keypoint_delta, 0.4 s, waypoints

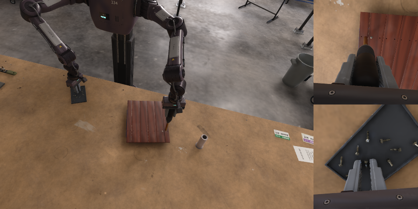R -414 1021 907, 0 100 0, -38 0 -93, 13. L 177 826 618, 1 100 -1, -100 1 -6, 33. Base. Camera 1038, 10 77 63, 99 -12 0

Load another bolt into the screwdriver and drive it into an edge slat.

R500501500502500504499500496 L499497502532501502466501498 B500500500
